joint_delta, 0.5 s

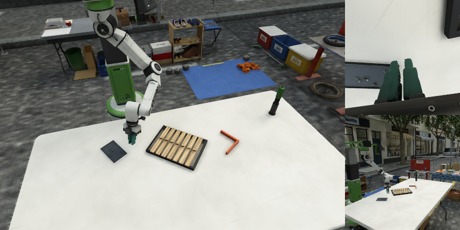R joints -76 42 99 94 -47 -71 19, 756 20 65, 21 -19 -96, 66 75 -1, 10. Torso joints 561. Base. Camera 1609 83 1032, -71 16 -68, 24 97 -3

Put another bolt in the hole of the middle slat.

R610517486373255570973500
